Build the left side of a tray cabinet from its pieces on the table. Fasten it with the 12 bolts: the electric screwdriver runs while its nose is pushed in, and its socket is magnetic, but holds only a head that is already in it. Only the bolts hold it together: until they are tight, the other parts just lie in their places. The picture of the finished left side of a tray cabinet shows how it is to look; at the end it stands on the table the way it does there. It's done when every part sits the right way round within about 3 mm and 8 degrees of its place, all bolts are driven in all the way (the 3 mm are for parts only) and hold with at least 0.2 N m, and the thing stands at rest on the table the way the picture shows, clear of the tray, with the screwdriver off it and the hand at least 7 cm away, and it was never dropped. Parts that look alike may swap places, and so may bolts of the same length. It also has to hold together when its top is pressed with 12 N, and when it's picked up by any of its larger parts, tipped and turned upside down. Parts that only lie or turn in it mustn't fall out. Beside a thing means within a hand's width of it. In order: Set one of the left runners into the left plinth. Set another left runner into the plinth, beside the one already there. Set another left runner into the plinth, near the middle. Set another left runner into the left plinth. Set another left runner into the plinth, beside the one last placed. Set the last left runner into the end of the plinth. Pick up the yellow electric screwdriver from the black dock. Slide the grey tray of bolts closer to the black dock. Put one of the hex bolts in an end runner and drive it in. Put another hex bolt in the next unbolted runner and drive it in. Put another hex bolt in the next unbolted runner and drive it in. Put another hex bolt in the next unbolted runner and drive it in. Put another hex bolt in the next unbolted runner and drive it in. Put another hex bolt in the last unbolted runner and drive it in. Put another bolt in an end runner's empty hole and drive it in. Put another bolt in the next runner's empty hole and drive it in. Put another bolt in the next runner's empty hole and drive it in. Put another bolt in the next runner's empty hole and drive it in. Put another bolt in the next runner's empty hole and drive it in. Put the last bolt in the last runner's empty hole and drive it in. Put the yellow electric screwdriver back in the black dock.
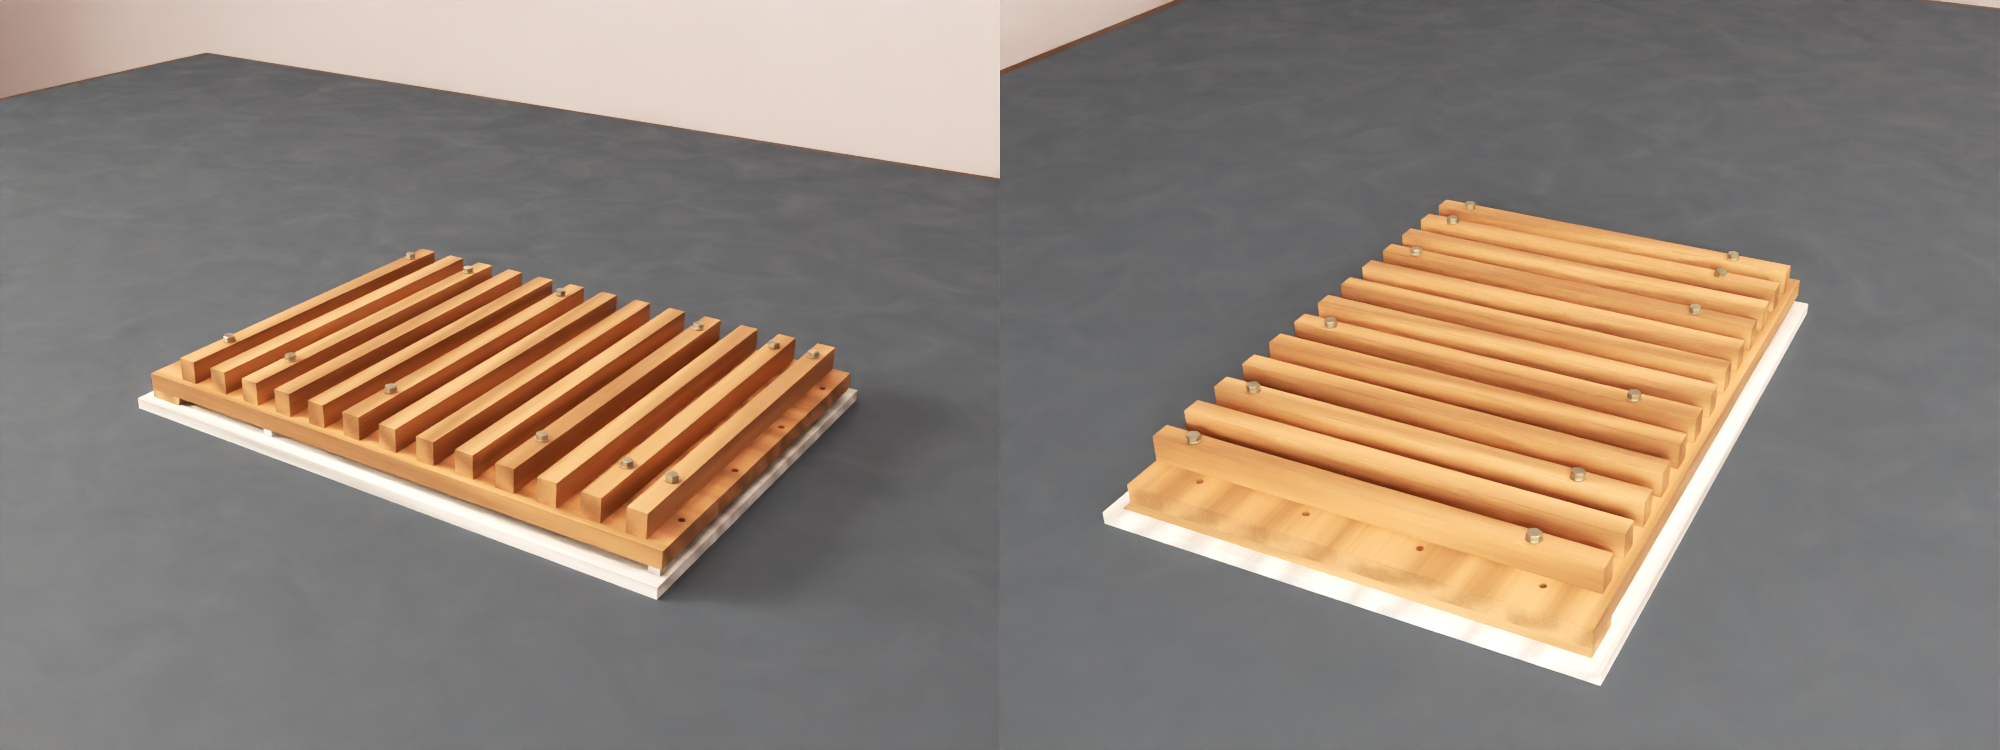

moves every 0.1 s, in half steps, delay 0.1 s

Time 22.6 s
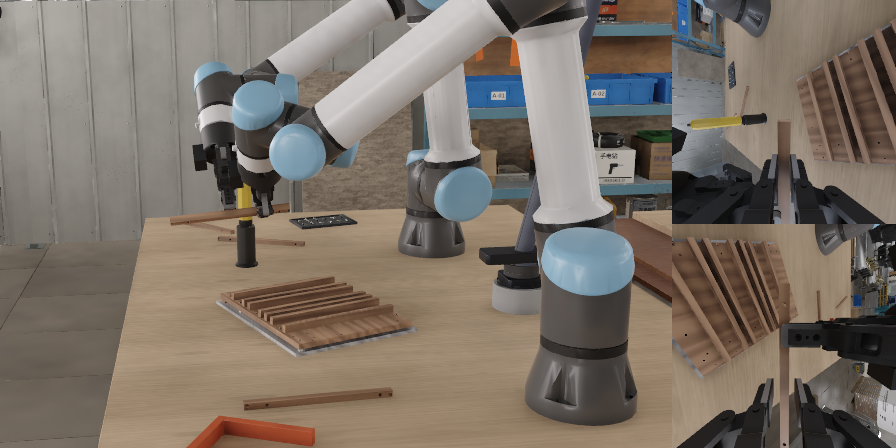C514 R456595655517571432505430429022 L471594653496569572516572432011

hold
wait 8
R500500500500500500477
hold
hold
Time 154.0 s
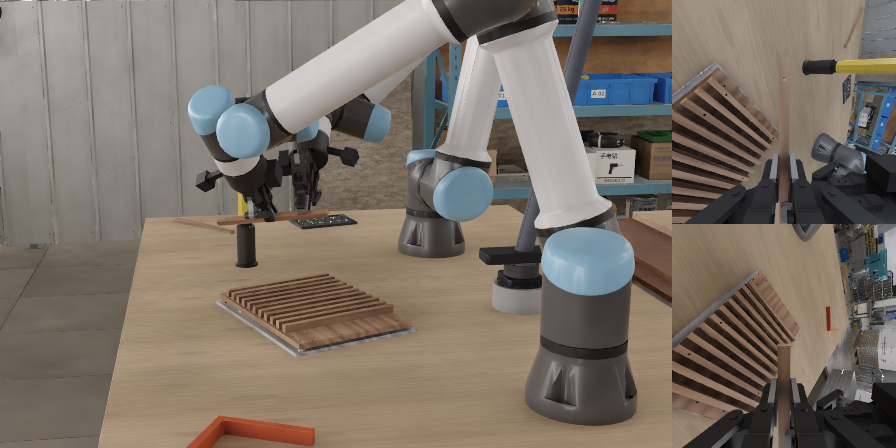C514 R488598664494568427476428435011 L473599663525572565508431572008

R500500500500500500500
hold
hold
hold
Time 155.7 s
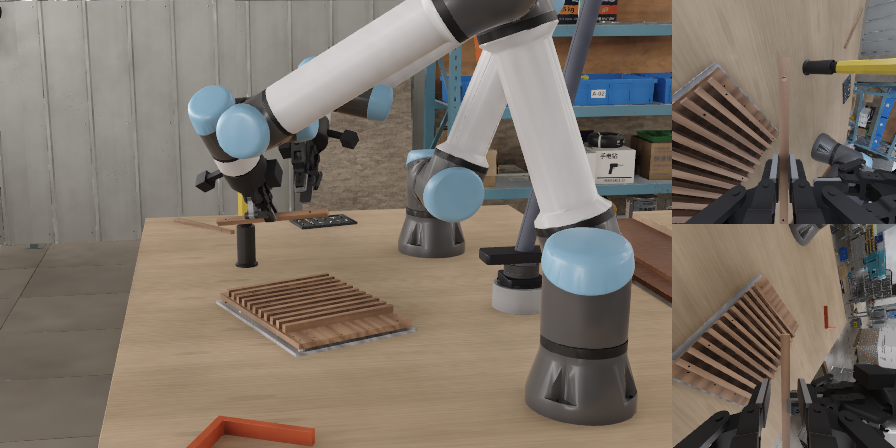C514 R488590674493569427474429435033 L473599663525572565507431572008

R487478592514516479500 L513506483498522521500
R485488599518520476500 L520510476496530529500
R482496603519524474500 L524514469495538536500
R478498608521526473500 L526516466496546542500
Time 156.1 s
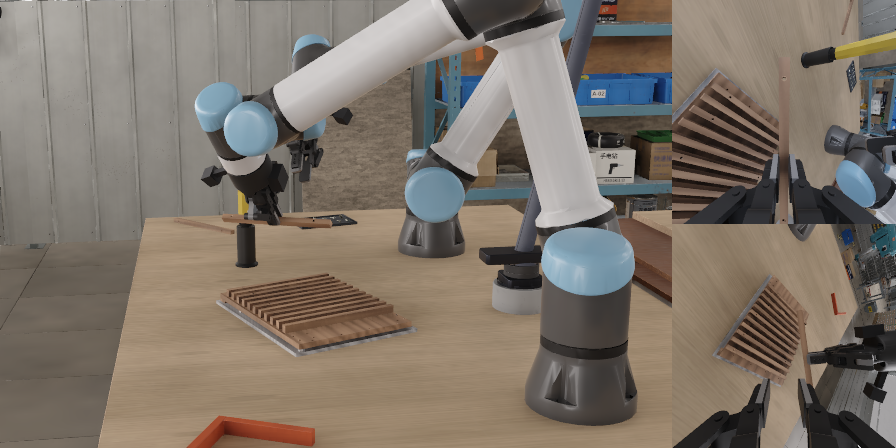C514 R486585693494575434457439433030 L476600659524576561528435570008

R476496609523526473500 L530518464494550542500
R476494609524526475500 L532518463492552540500
R478494608524528475500 L531518461491554538500
R478496608522530477500 L529518462491556536500
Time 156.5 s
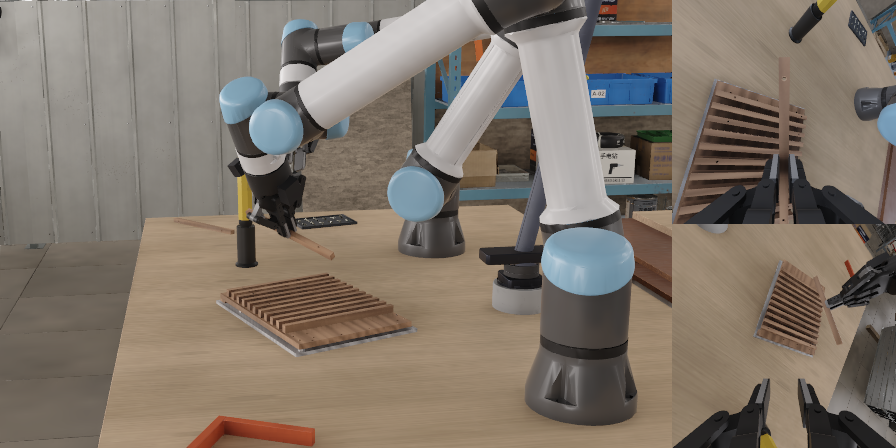C514 R481584716497585447435458437030 L482604651519584551569452554008

R478496608522530479500 L529518462490556534500
R480496608524530479500 L531518461488556531500
R478502604525530481500 L532516463487558529500
R471510599523530483500 L530514464487558529500
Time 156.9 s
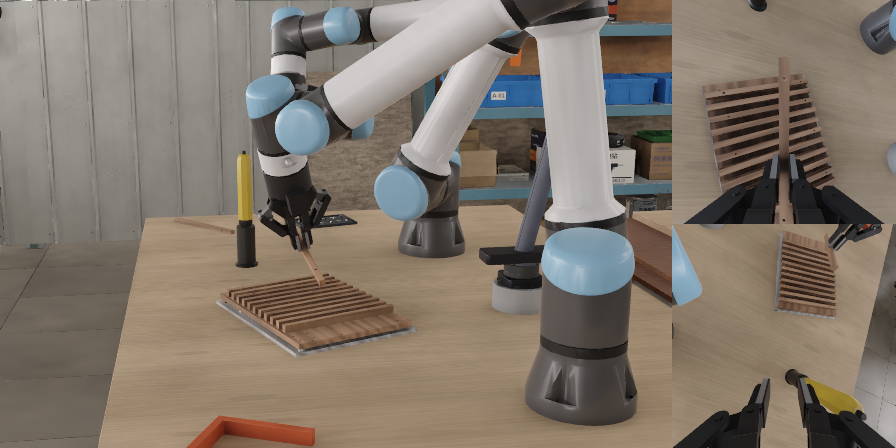C514 R477583740500592461417479449030 L489608643514591538595477520008

R462518595524530485500 L530514464487560527500
R452528589522530488500 L529516462486560523500
R445540582522530488500 L531516461486560521500
R440548577522530490500 L531516461483562520500
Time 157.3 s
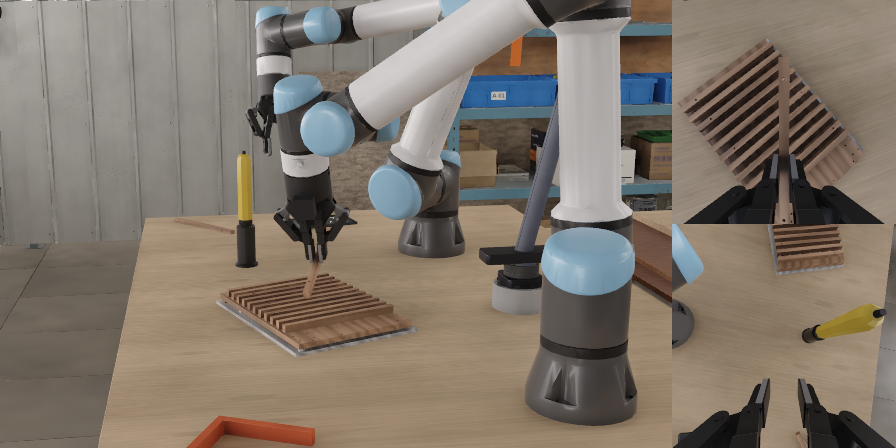C514 R469586760504597474406495467030 L495612634509597524597497477008

R438552569523528491500 L530516464483560518500
R434554570523528493500 L531516461483562516500
R434554570524528495500 L530518464484558511500
R432554570524530495500 L526522468483552509500
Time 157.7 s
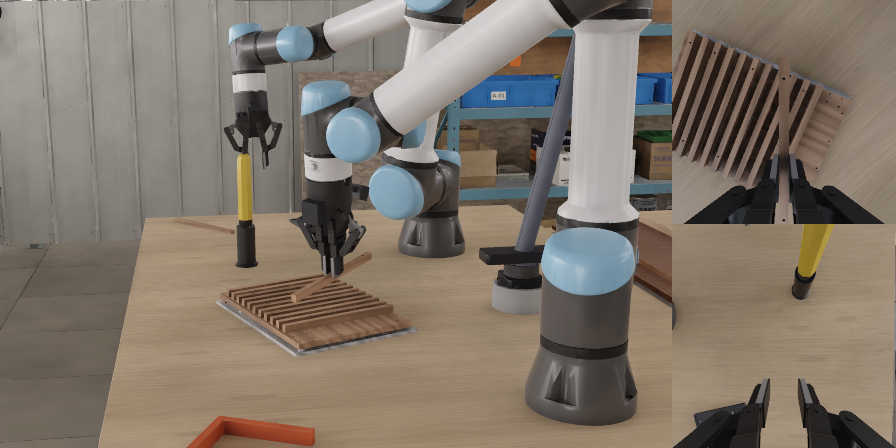C514 R456597776507599488401506489030 L502615626503599510576505435008

R432554568522530498500 L520528476487540507500
R434556568522530498500 L513530483491526504500
R436556568524530499500 L506528491494514501500
R434556568525528501500 L504520497
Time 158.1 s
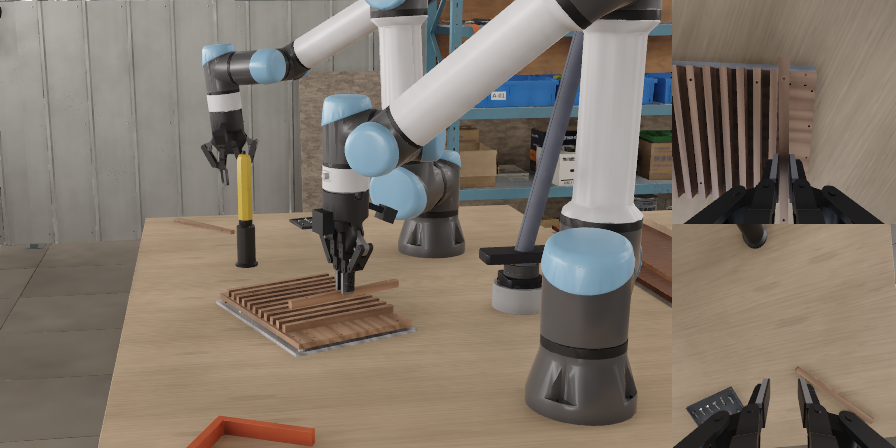C514 R442608791510599501401510512030 L507621620499600501552501415008

R434554568523528502500 L500512500
R432556570523528502500
R437552565523526502500
R447546553519522502500
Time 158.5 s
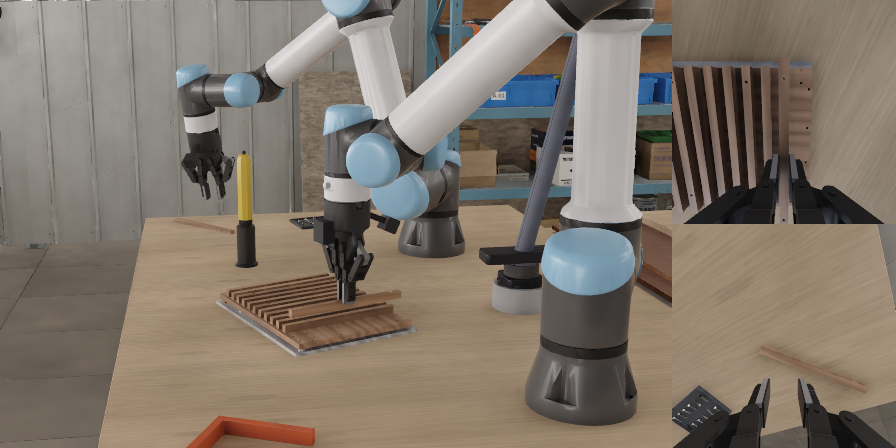C514 R428620806512598514406507535030 L507624620499600499550500414008

R457536539515518503500
R470524526511512504500
R483514516509506504500
R493506505
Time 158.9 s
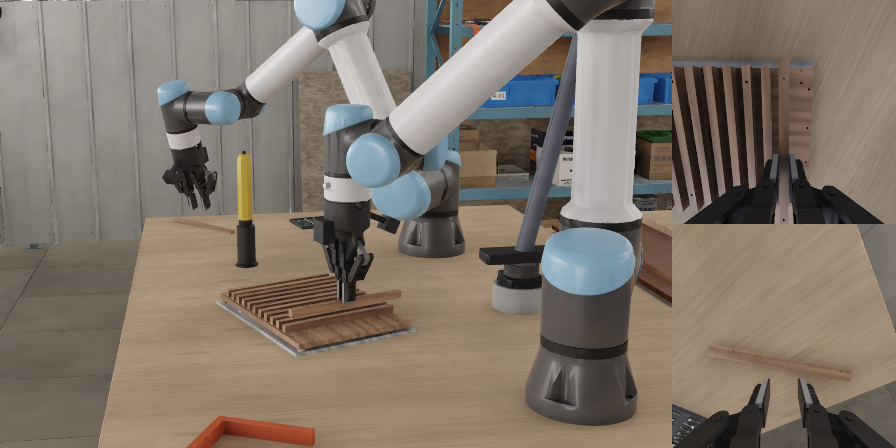C514 R419628815514596523412502548030 L507624620499600500550500414008

hold
R500500500500500500500
R500500500
hold
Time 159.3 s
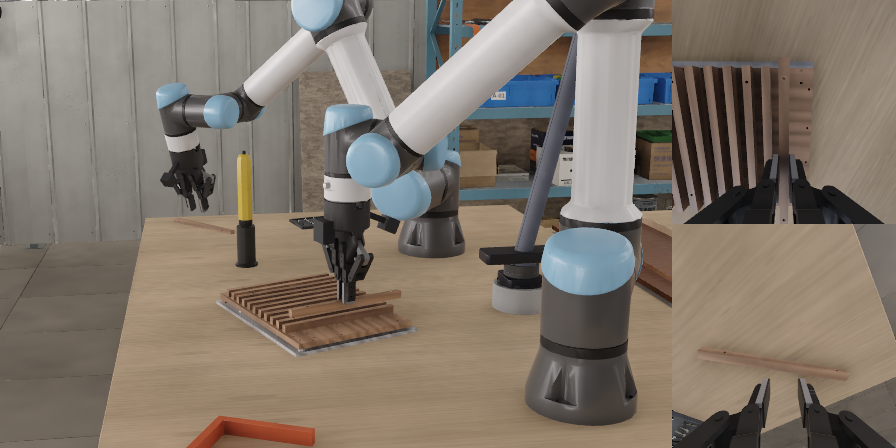C514 R418628816513596524412500548030 L507624620499600500550500414008

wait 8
L500502500
L500506500500502502500
L500510500
L500512500
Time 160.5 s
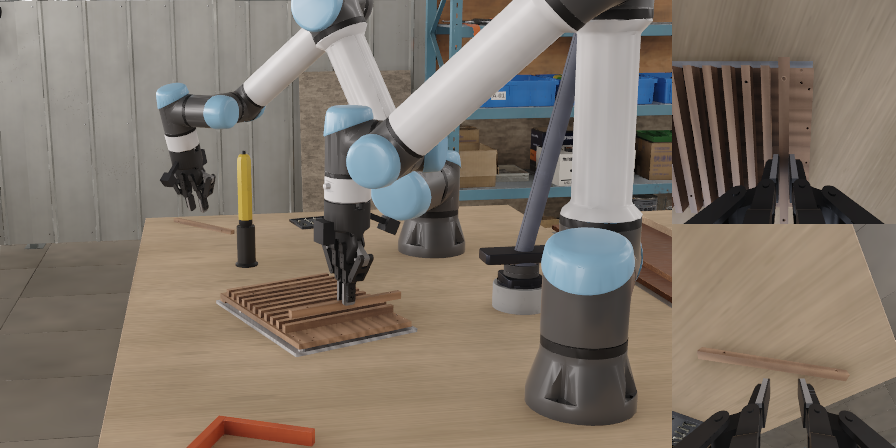C514 R418628816513596524412500548030 L507625620499600500550500413008

L500512500
L498512500
L498512500
L500512500
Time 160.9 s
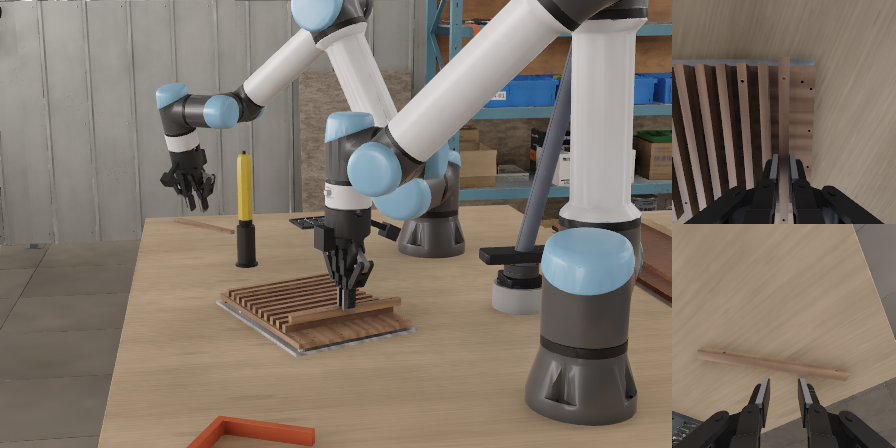C514 R418628816513596524412500548030 L507627620498600500550501413008

L500512500
L500512502
L500510502
L500508500
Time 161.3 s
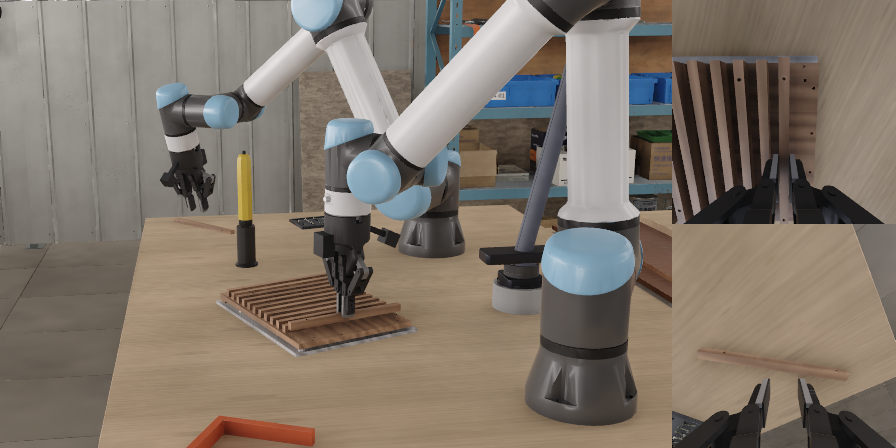C514 R418628816513596524412500548030 L507630620498600500550501413008

hold
hold
L500500500
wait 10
L500500500500498502500
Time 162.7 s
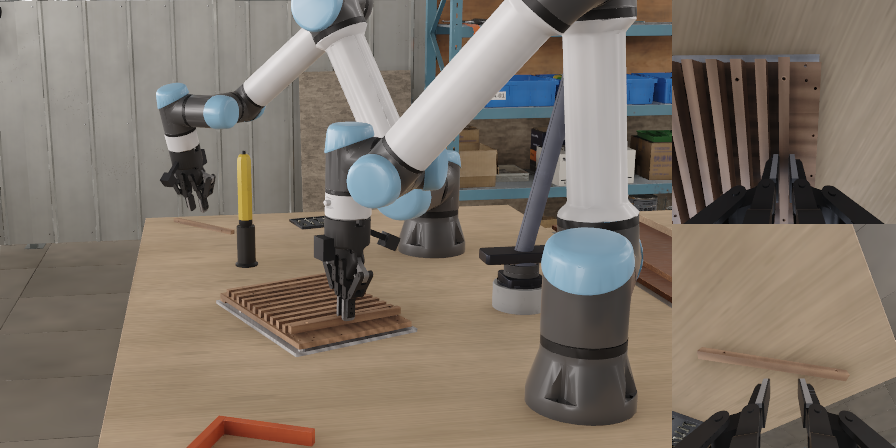C514 R418628816513596524412500548030 L507631620498600500550501413008

L502500498
L502500498500498502500
hold
hold
